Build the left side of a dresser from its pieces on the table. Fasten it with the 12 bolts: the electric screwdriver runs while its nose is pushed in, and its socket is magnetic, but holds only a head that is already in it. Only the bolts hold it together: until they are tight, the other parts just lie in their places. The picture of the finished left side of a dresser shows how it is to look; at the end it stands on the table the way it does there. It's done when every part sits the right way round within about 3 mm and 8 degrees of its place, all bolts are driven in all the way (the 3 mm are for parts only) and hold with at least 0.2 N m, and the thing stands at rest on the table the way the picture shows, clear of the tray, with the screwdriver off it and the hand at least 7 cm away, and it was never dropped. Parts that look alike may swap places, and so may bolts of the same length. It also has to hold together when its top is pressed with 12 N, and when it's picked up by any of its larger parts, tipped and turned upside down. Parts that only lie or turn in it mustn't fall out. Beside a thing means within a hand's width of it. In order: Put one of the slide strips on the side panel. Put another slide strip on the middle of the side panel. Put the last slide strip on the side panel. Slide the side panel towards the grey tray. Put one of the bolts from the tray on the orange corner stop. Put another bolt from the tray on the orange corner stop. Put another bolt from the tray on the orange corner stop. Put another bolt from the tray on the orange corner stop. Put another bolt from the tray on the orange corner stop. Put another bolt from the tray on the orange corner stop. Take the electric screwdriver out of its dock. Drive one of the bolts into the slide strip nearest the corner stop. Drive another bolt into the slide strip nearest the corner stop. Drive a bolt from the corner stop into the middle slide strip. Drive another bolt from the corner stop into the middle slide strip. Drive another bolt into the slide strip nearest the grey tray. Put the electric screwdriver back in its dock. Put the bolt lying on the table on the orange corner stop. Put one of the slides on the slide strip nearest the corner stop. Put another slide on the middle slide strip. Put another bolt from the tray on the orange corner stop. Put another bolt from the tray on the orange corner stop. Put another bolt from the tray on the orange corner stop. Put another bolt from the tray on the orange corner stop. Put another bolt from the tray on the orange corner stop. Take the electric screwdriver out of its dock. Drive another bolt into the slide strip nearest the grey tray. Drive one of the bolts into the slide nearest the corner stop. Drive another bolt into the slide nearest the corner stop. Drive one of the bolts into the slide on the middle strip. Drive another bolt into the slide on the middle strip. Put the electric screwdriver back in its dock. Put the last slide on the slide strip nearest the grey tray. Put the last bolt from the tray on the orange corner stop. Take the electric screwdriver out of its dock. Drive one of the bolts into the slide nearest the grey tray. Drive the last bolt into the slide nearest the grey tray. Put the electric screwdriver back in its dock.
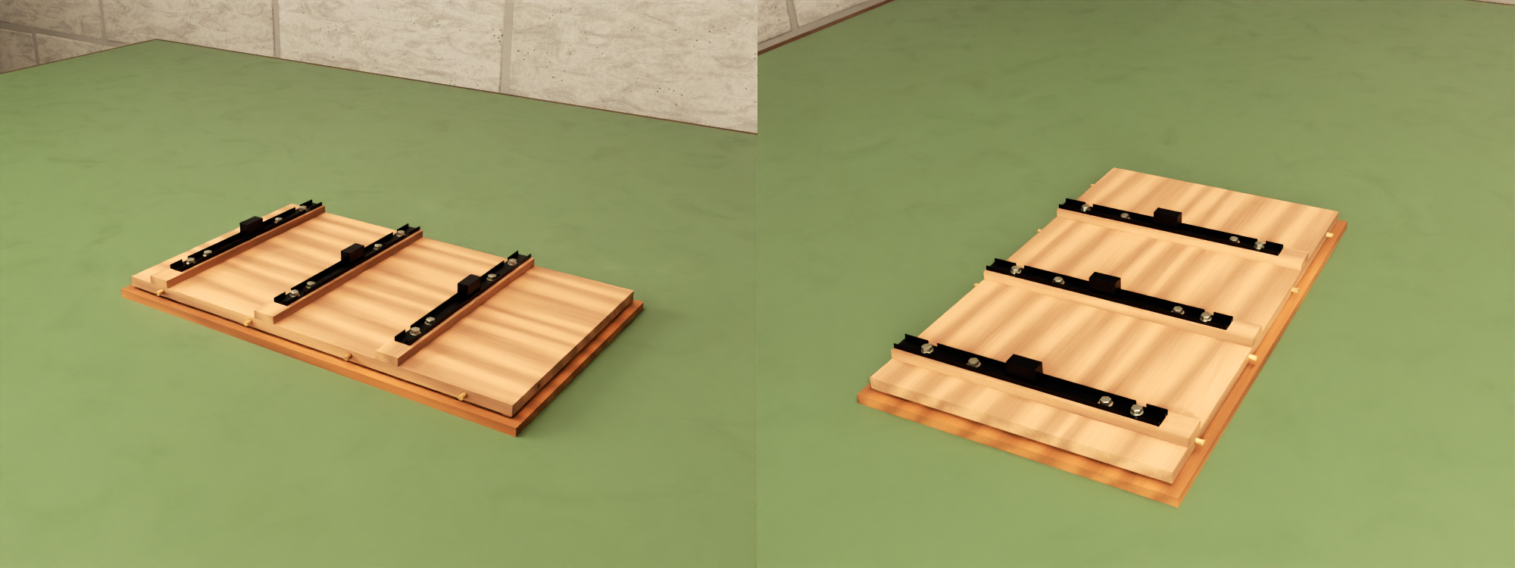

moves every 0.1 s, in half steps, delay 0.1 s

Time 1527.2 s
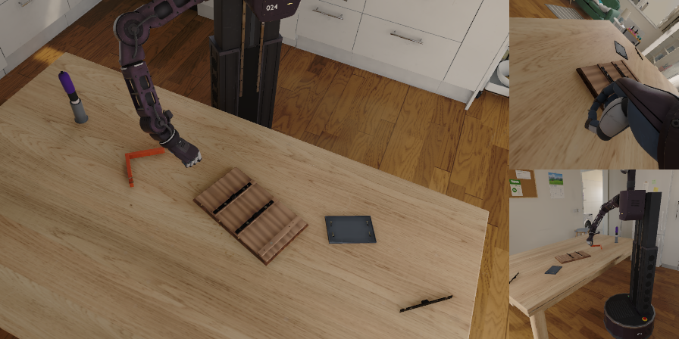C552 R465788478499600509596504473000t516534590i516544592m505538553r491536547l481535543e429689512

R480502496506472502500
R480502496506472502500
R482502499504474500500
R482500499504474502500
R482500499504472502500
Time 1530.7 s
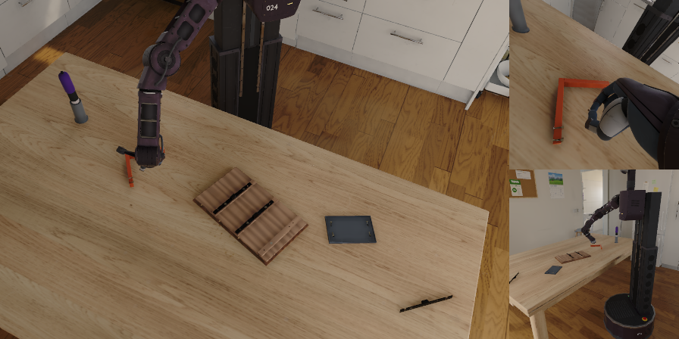C552 R428791474466594496523513596000t515534590i516544592m505538553r491536547l481535543e450702498

R480500500498474506500
R480500500498474504500
R480500500500474504500
R480500500498472504500
R480500500498472504500
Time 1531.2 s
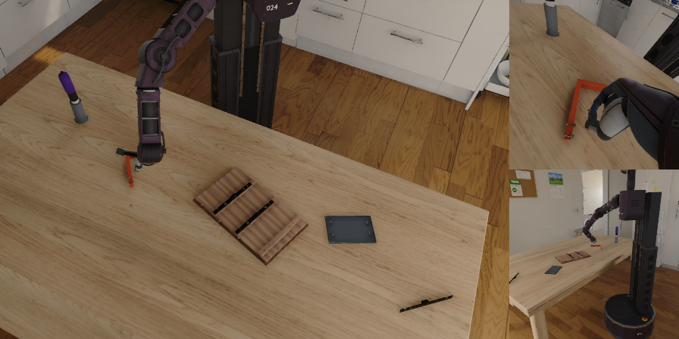C552 R423791473464593487501515599000t515534590i516544592m505538553r491536547l481535543e447700499

R480498500498474504500
R482500501498474504500
R482508503498476504500
R484520503498480504500
R490528501500486502500
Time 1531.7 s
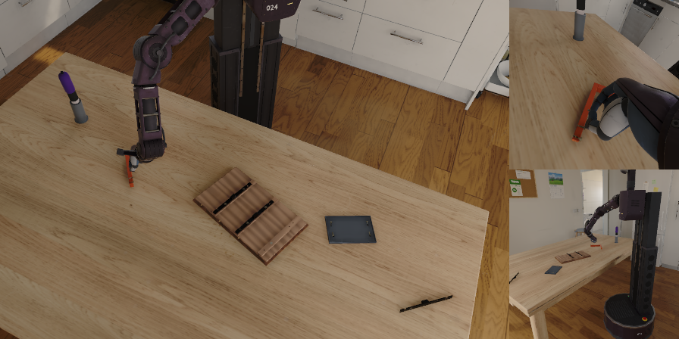C552 R418792473466591477478516596000t515534590i516544592m505538553r491536547l481535543e444698500

R498526502
R502518502i501495497
R502508502
hold
hold
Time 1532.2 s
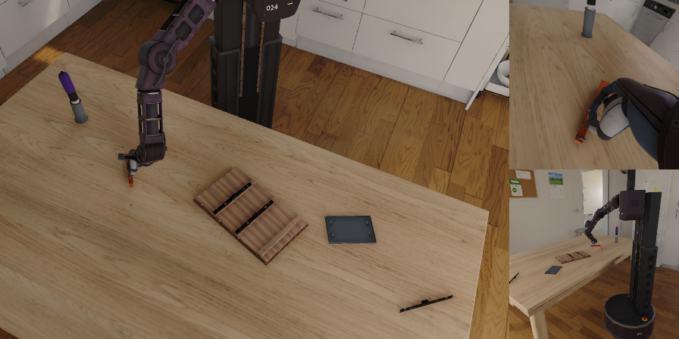C552 R416797473466591475472516595000t515534590i517544592m505538553r491536547l481535543e447702501

hold
hold
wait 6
Ri499494496
R502500500498500502500
R504504500
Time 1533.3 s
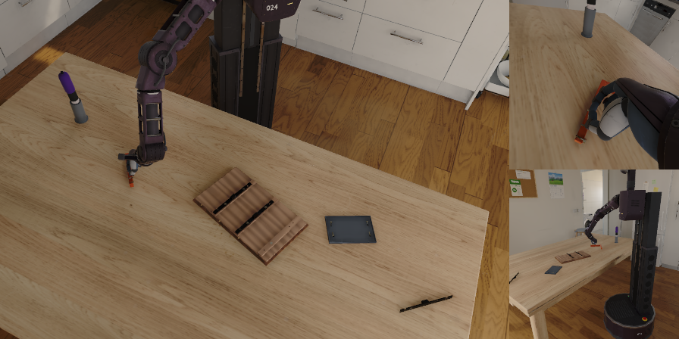C552 R416797473466591475472516595000t515534590i517544592m505538553r491536547l481535543e447703501

R504508502
R502508502
R502506502
R502506500
hold
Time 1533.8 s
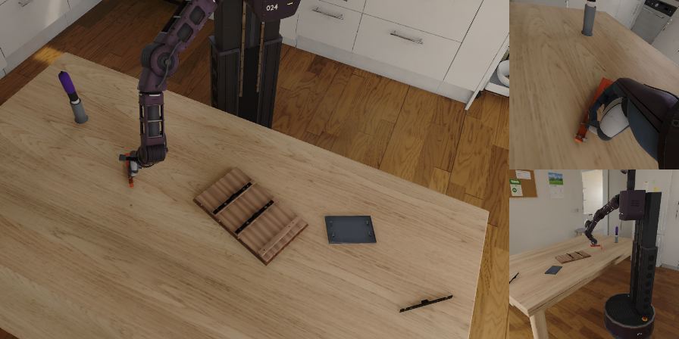C552 R416799473466590474472516595000t515534590i516544592m505538553r491536547l481535543e448704501

hold
R502500502i501495497
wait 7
R502498502
hold
R502500502
R500500502
R498500502
R496500500
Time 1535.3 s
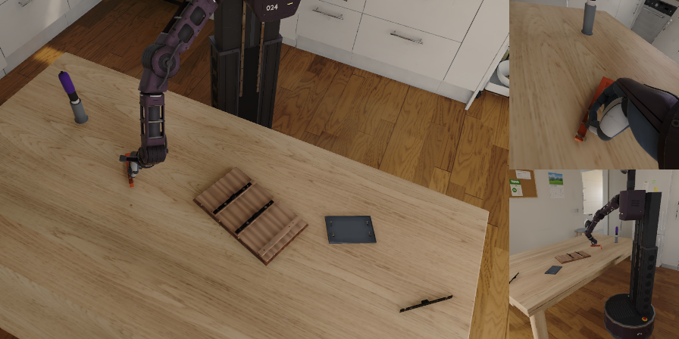C552 R417800473466590474472516595000t515534590i516544592m505538553r491536547l481535543e449705501

R496500500
R496500500
hold
hold
hold
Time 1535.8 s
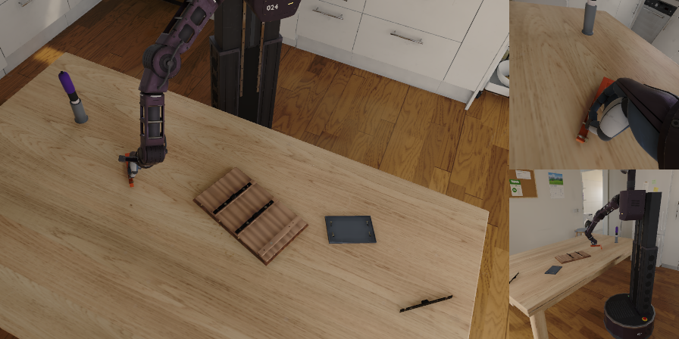C552 R416800472466590474472516595000t515534590i516544592m505538553r491536547l481535543e449706501

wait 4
Rt500503499i501496498
Rt500501500i500499500
Rt500498500i500502500
Rt500496500i499504500
Rt500496500i499505500
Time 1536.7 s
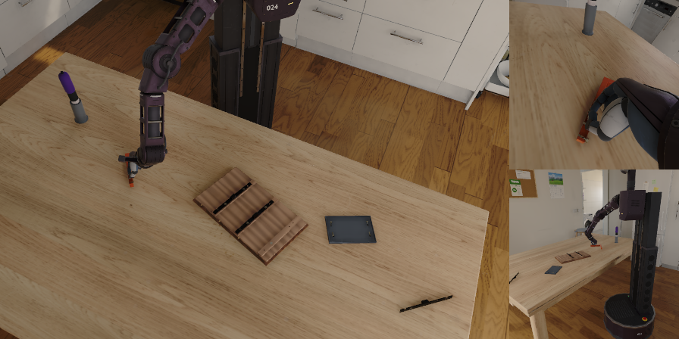C552 R416800472466590474472516595000t515533591i516544591m505538553r491536547l481535543e449706501

R500498502
Rt500499500
Ri499503501
hold
Ri499503501
R502498502
R504490502
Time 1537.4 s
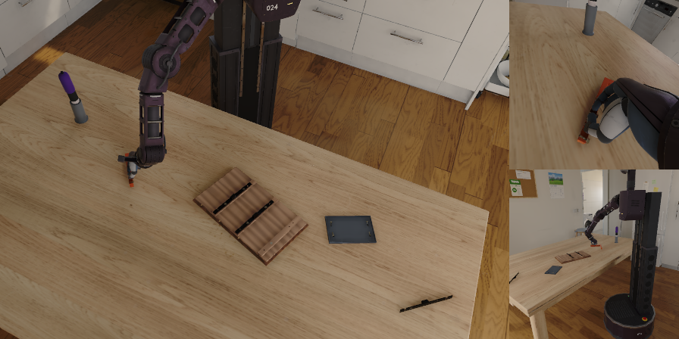C552 R416800472466590474472516595001t515530591i515548591m505538553r491536547l481535543e449705501

R508482503
R516478507m500499502r500500501l500500501
R525482512m500499505l501498502
R527488514i500499500m500500505r500498505l501498505
R523490512m500500505r500499503l500499503
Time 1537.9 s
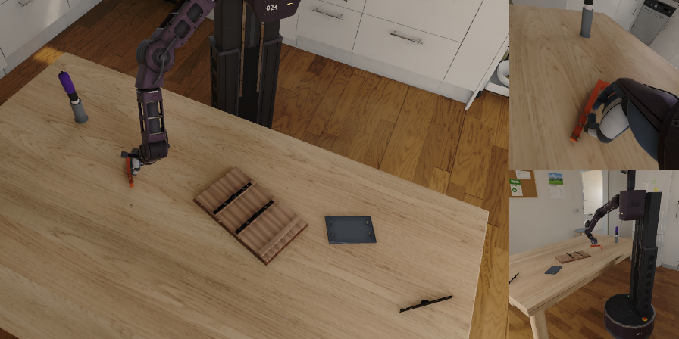C552 R419796474466590474472516595002t515530591i515551592m505537556r491536548l482534544e445701501

Rm500500502l500500502
Rm500500502r500499503l500500501
Rm500500502
R502500502t500499500l500500501
Rm500500502r500500502l500500501
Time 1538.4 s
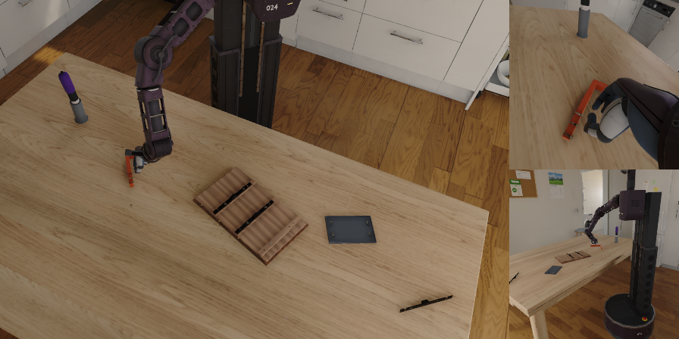C552 R421795475466590474472516595001t515530591i515550592m505537560r492533554l482533547e444699501

Rl500500501
Rl501499502
Rm500500501
Rl500500501
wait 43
R502496502
R502486502
R502476502
R502466502
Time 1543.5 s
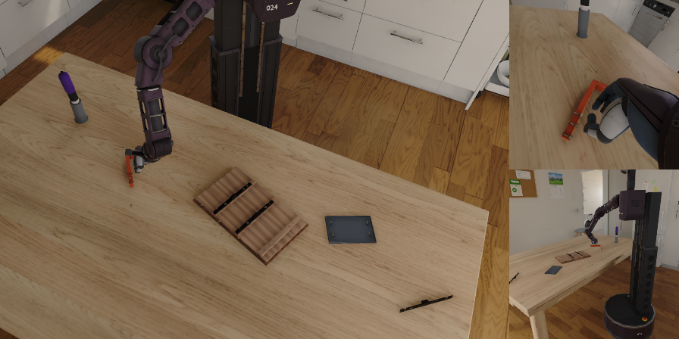C552 R421795475466590474472516595002t514529591i515550592m505537562r492534555l482533550e444698501

R502462500
R502464500
R500470500
R500482502
hold
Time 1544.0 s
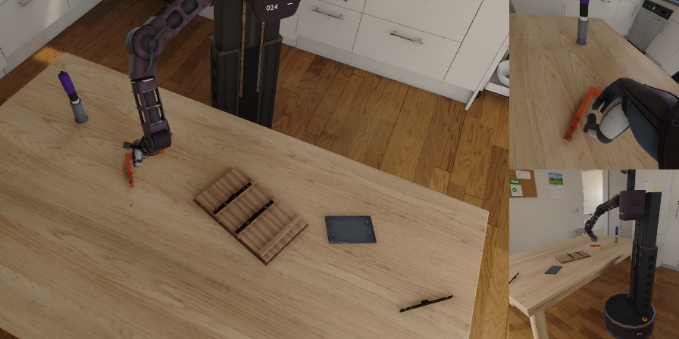C552 R421787475466590474472516595002t515529591i515550592m505537562r492534555l482533550e439692502

hold
hold
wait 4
B504504500
B512510500
B521518500
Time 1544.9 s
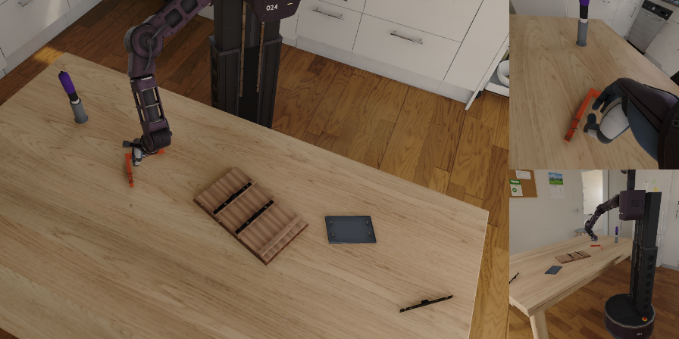C552 R421786475466590474472516595002t515529591i515550592m505537562r492534555l482533550e439691502

B529525500
B536531501
B543536501
B547540501
B551544500
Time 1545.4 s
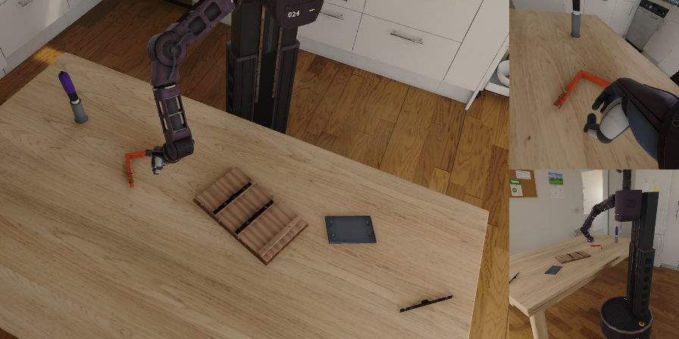C552 R441786466466590474472517595002t515529591i515550592m505537562r492534555l482533550e458691493

B552545500
B553546500
B551544501
B549542501
B545538501
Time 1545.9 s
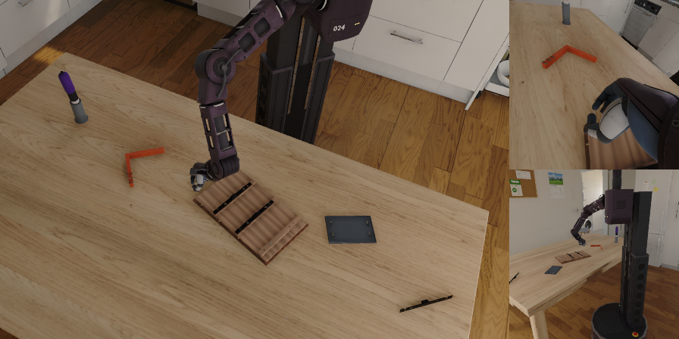C552 R473786451466590474472516595002t515529591i515550592m505537562r492534555l482533550e490691479

B539533500
B532528500
B525521500
B517514501
B508507500
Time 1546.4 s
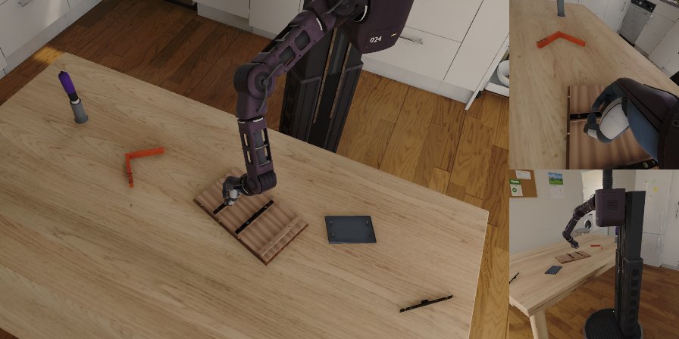C552 R496786440465590474472516595002t515529591i515550592m505537562r492534555l482533550e514691468

hold
hold
hold
hold
hold
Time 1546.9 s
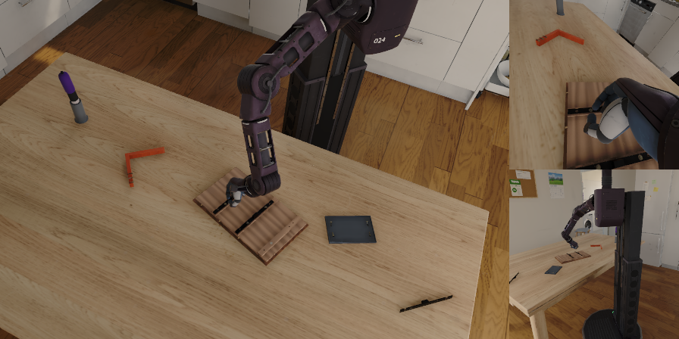C552 R498786440466590474472516595002t515529591i515550592m505537562r492534555l482533550e516691467

hold
hold
hold
hold
hold
